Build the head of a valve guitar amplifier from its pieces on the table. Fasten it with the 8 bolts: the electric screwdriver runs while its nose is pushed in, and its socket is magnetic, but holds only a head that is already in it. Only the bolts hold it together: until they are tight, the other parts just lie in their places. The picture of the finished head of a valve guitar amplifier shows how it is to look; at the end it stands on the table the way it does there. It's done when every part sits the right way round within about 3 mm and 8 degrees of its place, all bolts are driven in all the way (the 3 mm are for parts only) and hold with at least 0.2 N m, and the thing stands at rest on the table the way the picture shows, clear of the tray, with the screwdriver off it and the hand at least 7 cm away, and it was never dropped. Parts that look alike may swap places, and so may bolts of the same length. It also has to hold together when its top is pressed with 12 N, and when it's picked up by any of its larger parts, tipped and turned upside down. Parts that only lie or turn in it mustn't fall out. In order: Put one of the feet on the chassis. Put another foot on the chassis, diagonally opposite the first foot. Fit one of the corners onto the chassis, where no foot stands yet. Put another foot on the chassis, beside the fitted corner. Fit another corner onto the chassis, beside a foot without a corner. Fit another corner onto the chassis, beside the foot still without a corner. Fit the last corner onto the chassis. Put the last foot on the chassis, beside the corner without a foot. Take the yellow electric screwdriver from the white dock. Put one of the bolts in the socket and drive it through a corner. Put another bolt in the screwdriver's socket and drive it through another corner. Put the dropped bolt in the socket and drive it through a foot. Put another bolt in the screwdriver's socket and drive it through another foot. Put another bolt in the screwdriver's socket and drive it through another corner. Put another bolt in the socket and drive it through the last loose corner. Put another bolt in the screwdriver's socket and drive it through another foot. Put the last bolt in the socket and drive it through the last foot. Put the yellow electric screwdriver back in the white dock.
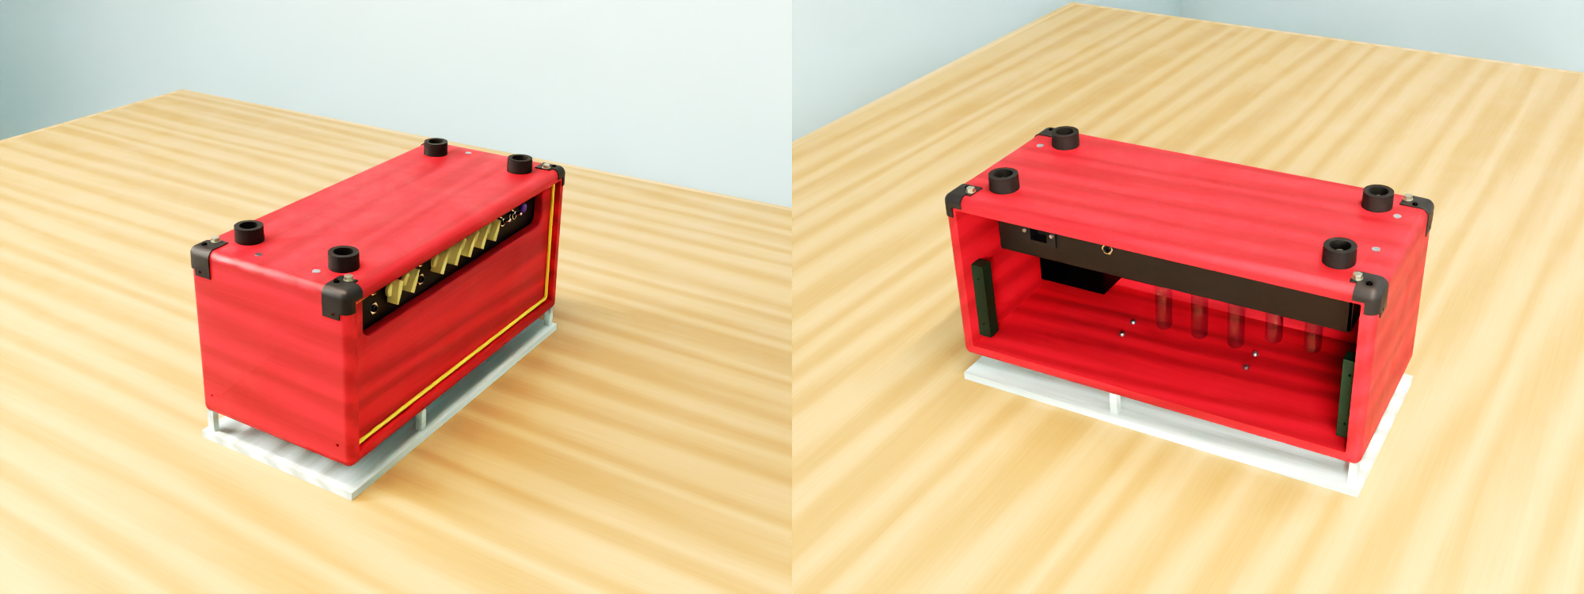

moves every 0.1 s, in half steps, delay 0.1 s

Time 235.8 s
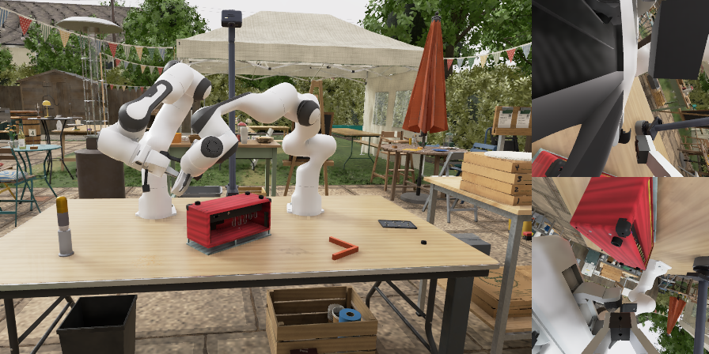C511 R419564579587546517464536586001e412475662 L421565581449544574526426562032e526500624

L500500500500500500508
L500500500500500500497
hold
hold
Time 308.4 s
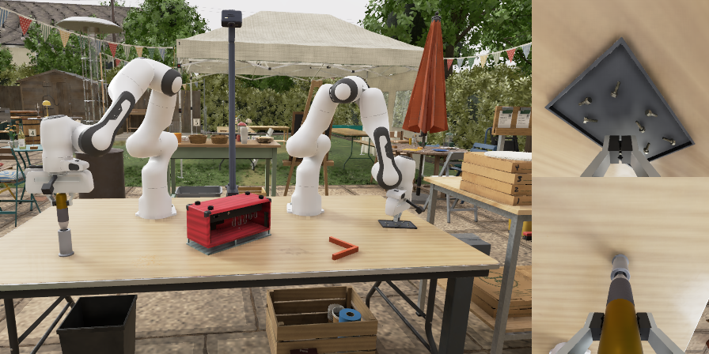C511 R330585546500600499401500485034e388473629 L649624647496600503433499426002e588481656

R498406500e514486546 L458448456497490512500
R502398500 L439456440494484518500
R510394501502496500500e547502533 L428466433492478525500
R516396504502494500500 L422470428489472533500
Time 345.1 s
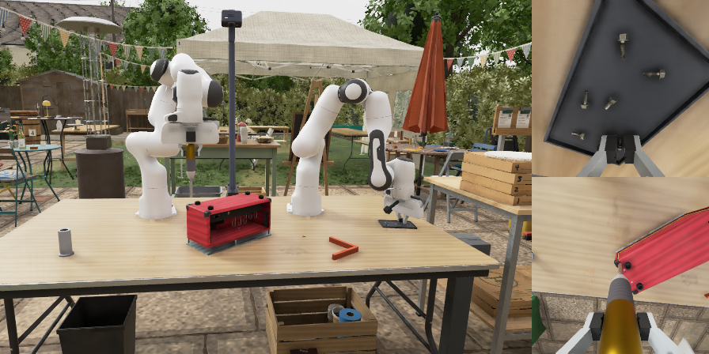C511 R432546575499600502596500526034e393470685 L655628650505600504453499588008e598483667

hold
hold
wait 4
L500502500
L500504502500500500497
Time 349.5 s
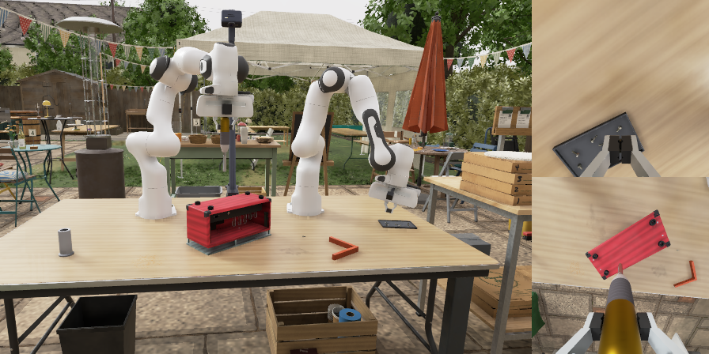C511 R464522582499600502597501526034e394469678 L631610629477597488411484542002e578471671

R595500519 L442484456503446536500
R589502515e497492427 L445484461505450537500
R571500513 L459486470505462529500
R553498509e469494409 L470488479504474522500
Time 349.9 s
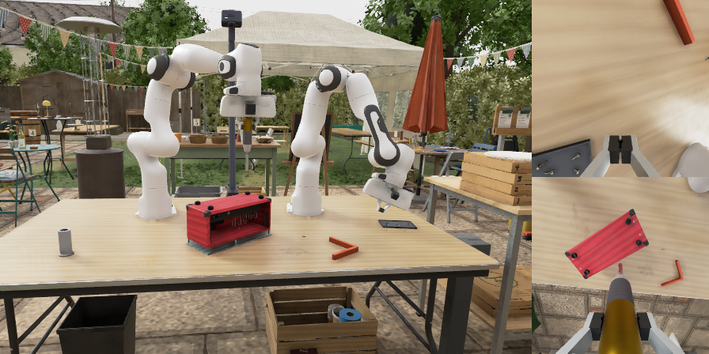C511 R484522586498600502597501526034e395468666 L620607620460589478408460506002e576470671

R545492508e451500381 L475488484502478518500
R546494506 L475490484504478518500
R561500514 L468488479508474525500
R582502522 L454484474511464533500
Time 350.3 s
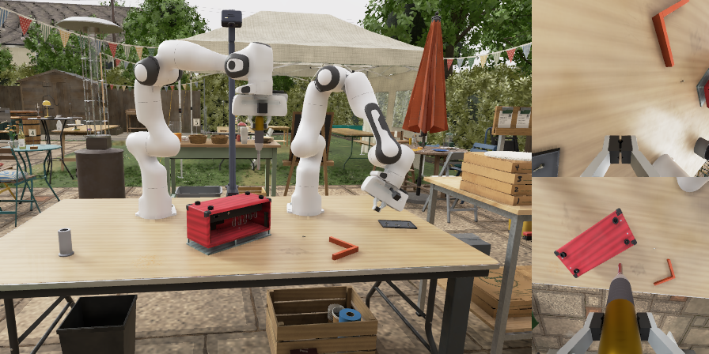C511 R494521588499600502597500526034e387468643 L614605616452584474415448488002e575470671

R598502527 L443478470514456540500
R602502526 L436476474518456544500
R600506522 L436474478520458546500
R598512521 L435474482522460546500
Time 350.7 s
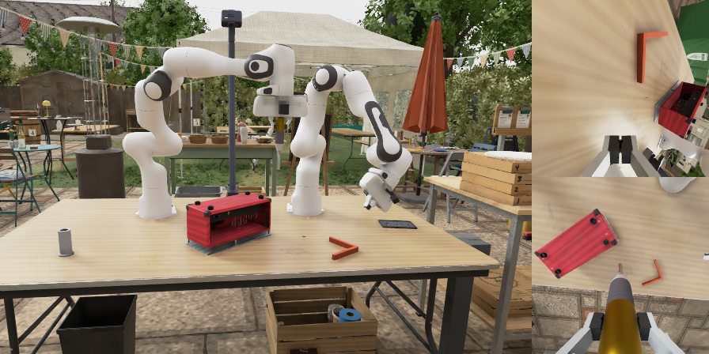C511 R514522593499600503597501526034e398478625 L602600611439571466443430457002e573469671

R593520519 L433474486524464548500
R583528516 L431476489525466549500
R565530512 L432478492527468551500
R547526511 L433478490529472551500
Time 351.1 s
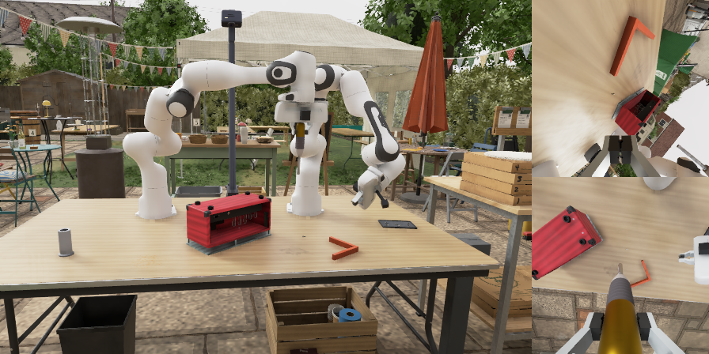C511 R533528596498600503597501526034e418492622 L588595608427555459483428433002e570469671

R527520507 L435478490531474551500
R510514503 L433474490531478551500
R500508500 L432474492533480553500
R498504500 L432476494533482553500
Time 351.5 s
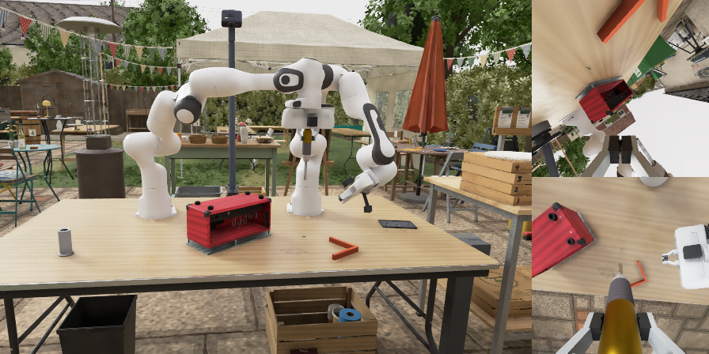C511 R538532598499600502597501526034e424497623 L573590606418535455522447418002e570469671

R498502500 L426476493533486551500
L415474488535490552500
L409474485532492547500
L411478483523494536500
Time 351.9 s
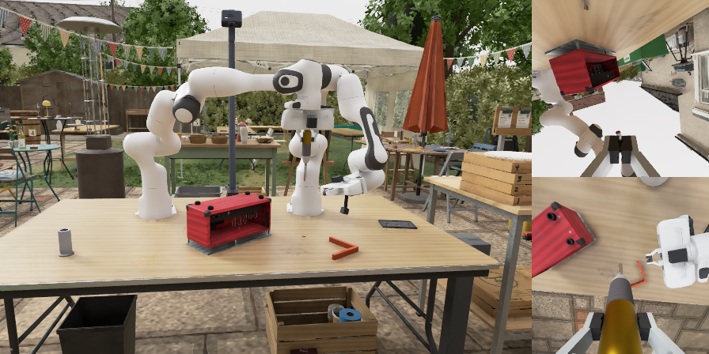C511 R538533598499600502597500526034e423497622 L556585603413515453545484412002e569469669

L423484483514498523500
L439490484507500513500
L459496488
L477498490500500500500
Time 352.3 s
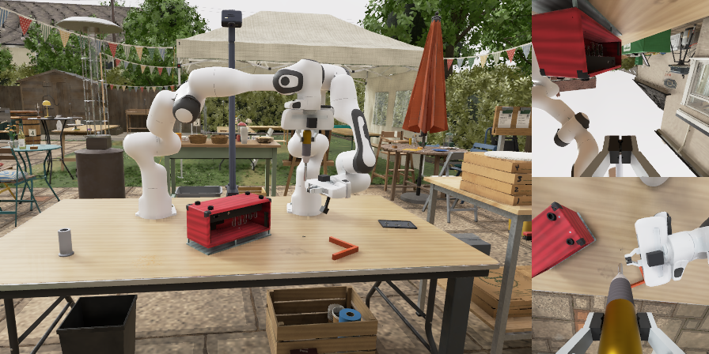C511 R538533598499600503597500526034e423497622 L541582600412506452548500412002e565468667

L489500493
L493500493
hold
L498500498
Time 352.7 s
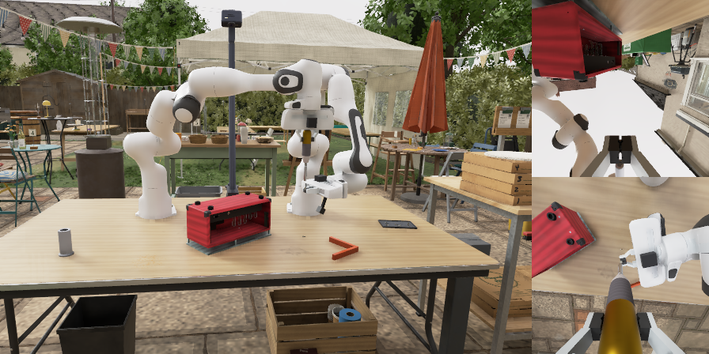C511 R538533598499600503597500526034e423497622 L538582598412506452548500412002e564468666

hold
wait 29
R500506498
R500518496
R500524498
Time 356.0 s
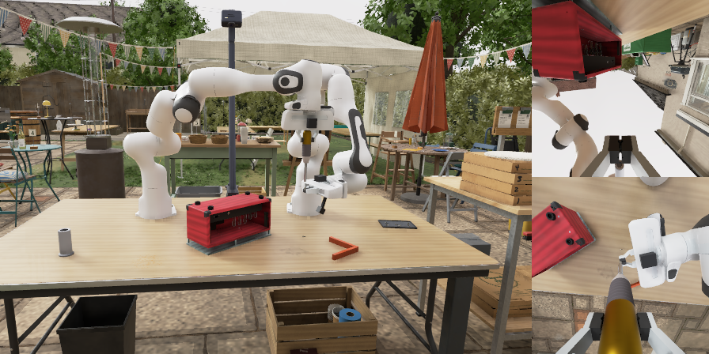C511 R538534597499600502597500526034e423497622 L538582598412506452548500412002e564468666

R500520502
R500512502
R500508500
R498508500
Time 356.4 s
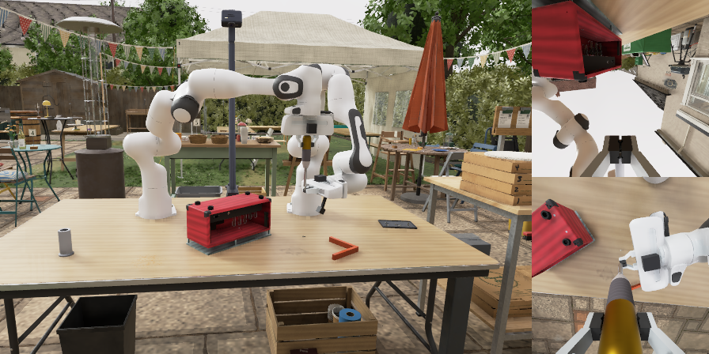C511 R538538598499600502597500526034e422497621 L538582598412506452548500412002e564468666

R498510500
R500508500
R500508500 L500498500
R500510500
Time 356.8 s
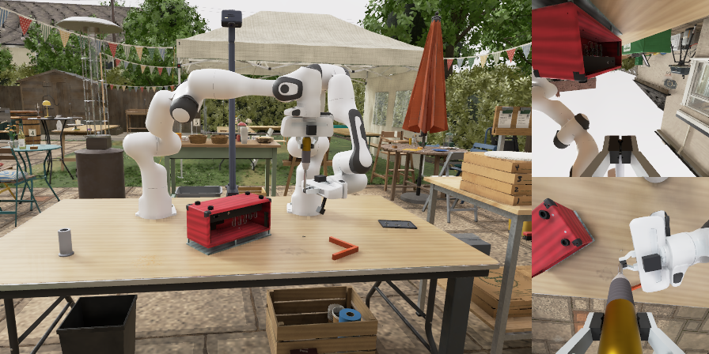C511 R538540597499600503597500526034e422497620 L538582598412506452548500412002e564468666

R500510500
hold
hold
hold
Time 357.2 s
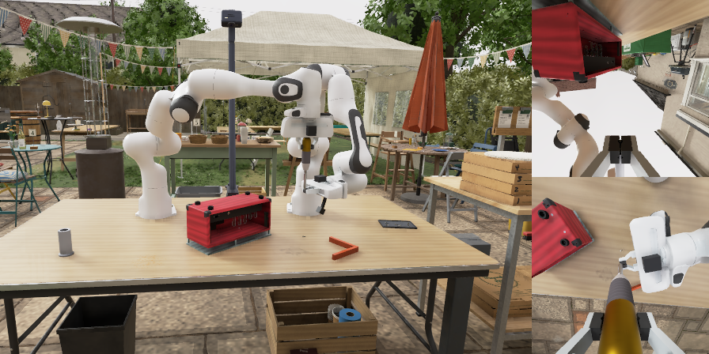C511 R538540598500600503597500526034e421497620 L538582598412507452548500412002e564468666

R498508498
hold
hold
R500506502
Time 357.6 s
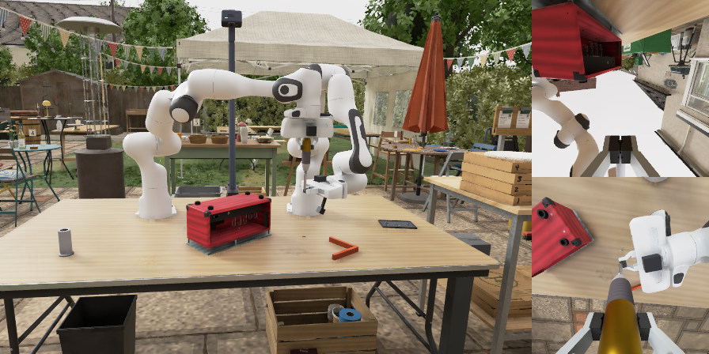C511 R538541597500600503597500526034e421497620 L538582598412507452548500412002e564468666

R498506502
hold
R498506500
R498504500
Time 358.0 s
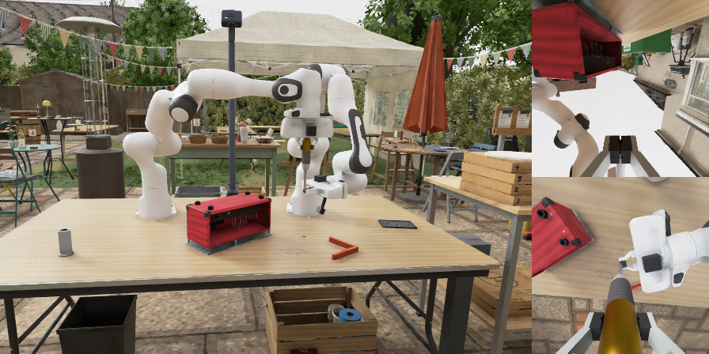C511 R538541597500600502597499526034e421496620 L538582598412506452548500412002e564468666

R500500500
R500498500
hold
R500500500
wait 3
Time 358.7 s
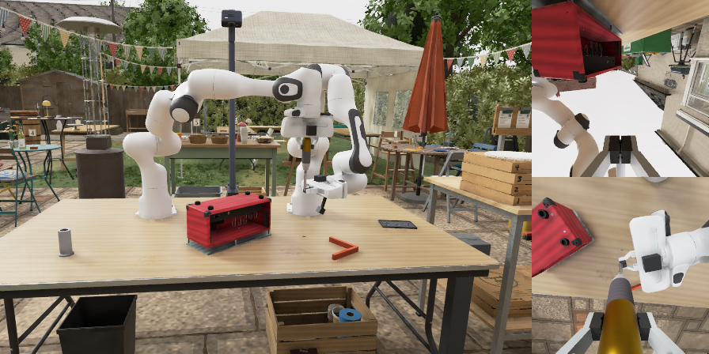C511 R538540597500600503597500526034e421497620 L538582598412506452548500412002e564468666

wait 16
L500498500500500500512
L500500500
hold
hold
hold
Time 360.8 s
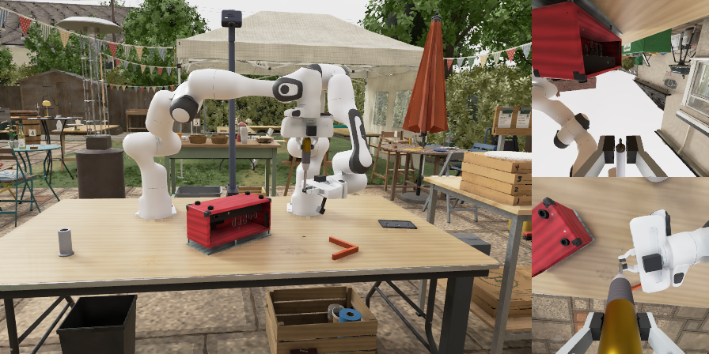C511 R538541597499600503597500526034e422497620 L538582598412506452548500412014e564468666

R500488502 L508498505
R500474502 L517498510500500500497
R486462501 L535500517500500500508
R466458497 L554502523500500498500
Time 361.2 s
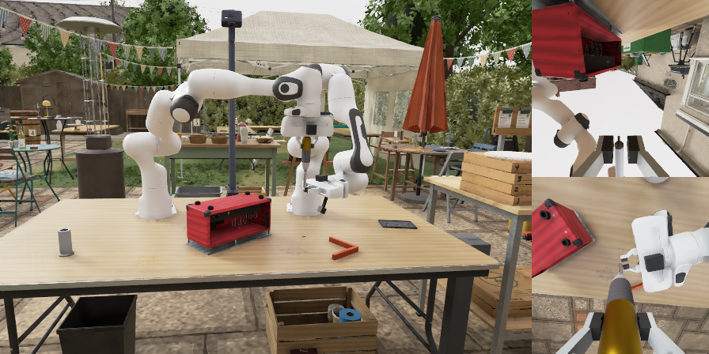C511 R538538598499600503597500526034e422496621 L540582599413506452548499412014e564468667

R439464486 L574512521503500490508
R414480480e412442492 L589524517508500483508
R398494472 L595532511513502473500
R392504474 L598538507516502463500
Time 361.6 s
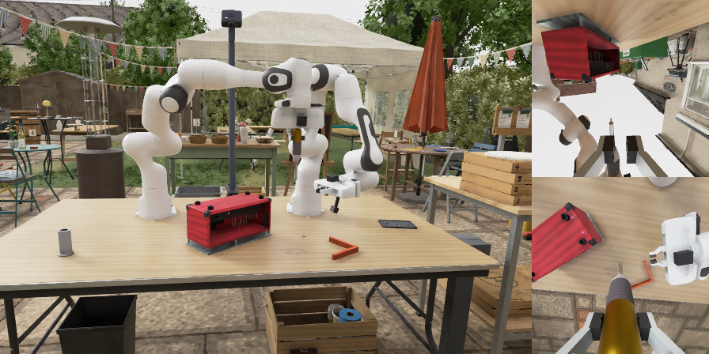C511 R526532595500600502597500526034e409487620 L555584604413513452548498412011e568469668

R394504478 L602540506516502455500
R393506480 L606542506518502454500
R405504483 L596538507518502458500
R423504487 L575530509514502463500
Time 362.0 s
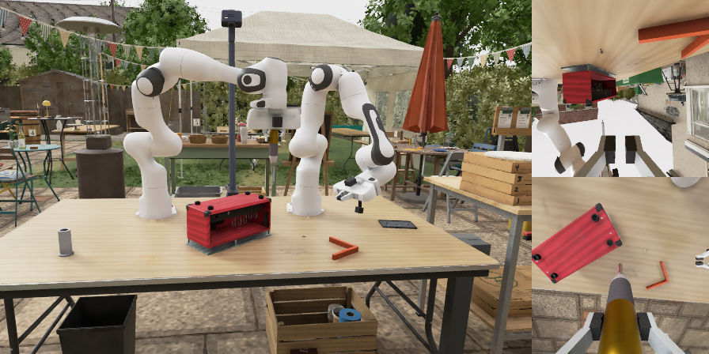C511 R503533590500600502596499526034e390474629 L577592605421543457546495411010e570469670

R433502488e503468613 L563524510513502469500
R431506485e543478661 L565524514513504469500
R418508480 L582532524516504461500
R400502472 L595536533518504456500
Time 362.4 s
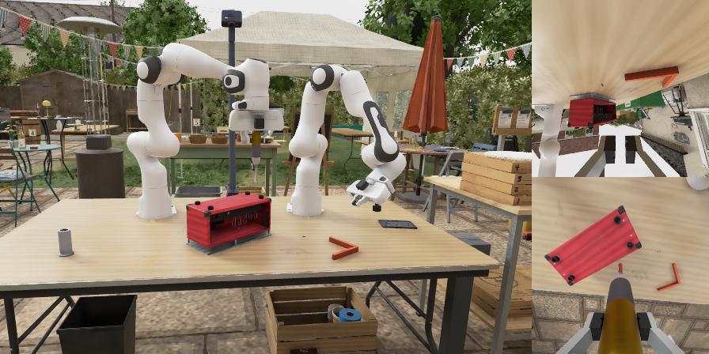C511 R488535588500600503596499527034e390467653 L592598608432564463543494410010e570469670

R396500476 L596534543521504454500
R397504480e501508568 L591530553523506452500
R398506478 L587528561523506452500
R398504474 L584528564520506454500
